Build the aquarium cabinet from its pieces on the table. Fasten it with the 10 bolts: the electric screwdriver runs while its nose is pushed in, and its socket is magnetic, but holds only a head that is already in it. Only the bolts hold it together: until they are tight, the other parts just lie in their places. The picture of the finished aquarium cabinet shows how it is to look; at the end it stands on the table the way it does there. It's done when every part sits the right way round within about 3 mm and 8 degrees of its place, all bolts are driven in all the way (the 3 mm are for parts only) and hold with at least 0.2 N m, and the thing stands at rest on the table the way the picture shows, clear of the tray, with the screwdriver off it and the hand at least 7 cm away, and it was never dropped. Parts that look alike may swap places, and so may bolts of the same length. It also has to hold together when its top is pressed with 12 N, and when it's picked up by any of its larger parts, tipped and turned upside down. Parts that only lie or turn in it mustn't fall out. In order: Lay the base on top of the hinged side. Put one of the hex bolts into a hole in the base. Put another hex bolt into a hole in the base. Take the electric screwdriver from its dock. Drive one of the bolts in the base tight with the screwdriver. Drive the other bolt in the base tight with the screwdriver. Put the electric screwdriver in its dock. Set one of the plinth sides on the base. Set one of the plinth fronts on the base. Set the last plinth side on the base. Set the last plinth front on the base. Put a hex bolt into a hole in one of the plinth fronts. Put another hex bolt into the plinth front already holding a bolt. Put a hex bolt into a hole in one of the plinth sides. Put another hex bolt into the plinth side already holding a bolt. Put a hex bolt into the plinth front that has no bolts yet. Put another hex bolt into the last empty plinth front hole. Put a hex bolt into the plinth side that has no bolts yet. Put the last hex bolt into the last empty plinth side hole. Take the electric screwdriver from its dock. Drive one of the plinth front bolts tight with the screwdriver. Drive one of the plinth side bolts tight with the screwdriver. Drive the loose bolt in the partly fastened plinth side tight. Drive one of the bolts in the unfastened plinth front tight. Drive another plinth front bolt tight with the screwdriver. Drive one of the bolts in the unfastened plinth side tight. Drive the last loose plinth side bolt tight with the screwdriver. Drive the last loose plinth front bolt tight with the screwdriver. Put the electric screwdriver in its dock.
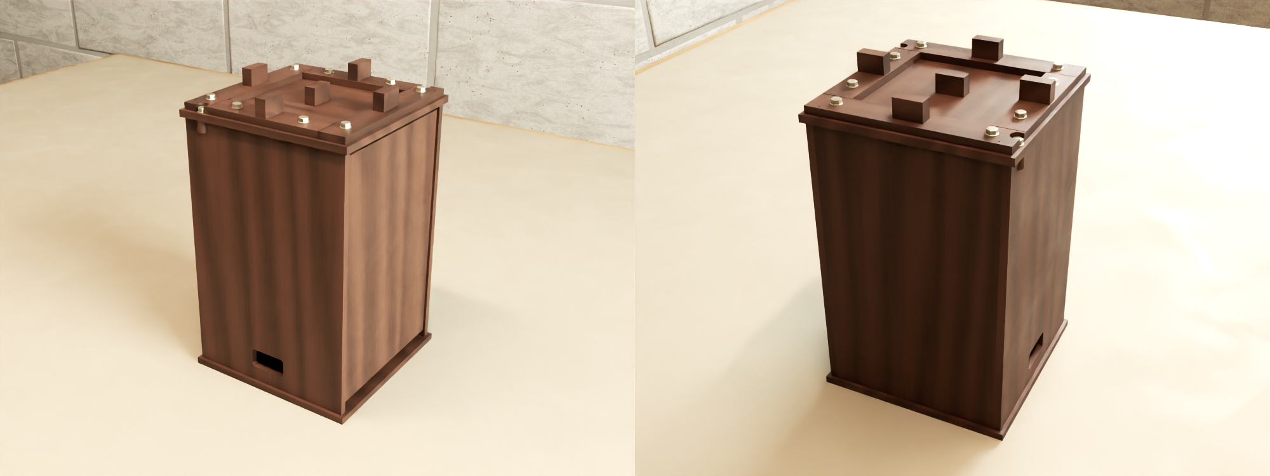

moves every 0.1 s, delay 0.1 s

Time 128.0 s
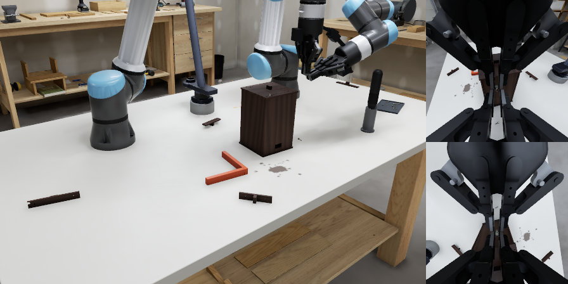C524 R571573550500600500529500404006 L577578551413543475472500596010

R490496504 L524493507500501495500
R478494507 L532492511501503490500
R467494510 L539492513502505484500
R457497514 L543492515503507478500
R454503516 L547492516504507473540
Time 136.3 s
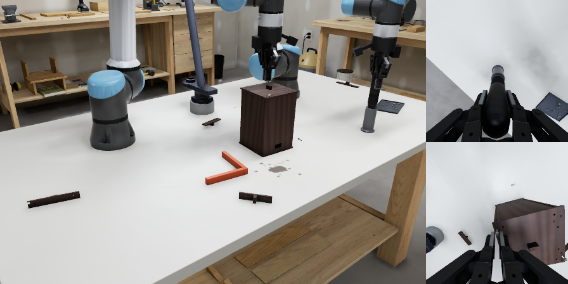C524 R542580558500600500529500404006 L639591571499600500506500600033

hold
hold
hold
hold
hold
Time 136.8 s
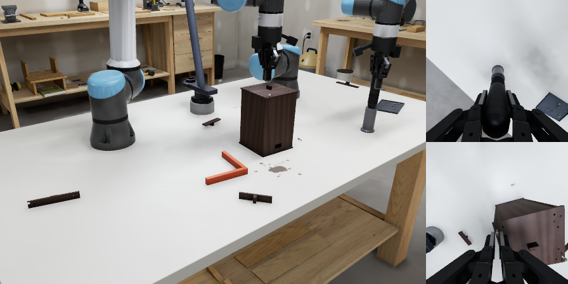C524 R542580558500600500529500404006 L639591571499600500506500600033

hold
R500501500 L500498500
R500502500 L500494500
R500502500 L500487500500500500500
R501502500 L501479500
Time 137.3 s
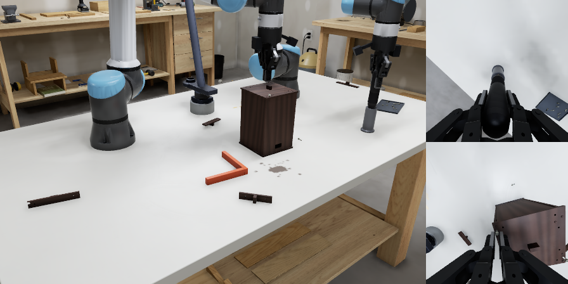C524 R542581558500600500529500404006 L639589571499600499506501600033

R501501500500500500504 L501471499
L500468500
R500500500 L499466500
L498466500500499500500
R500498500 L491469499500497500500
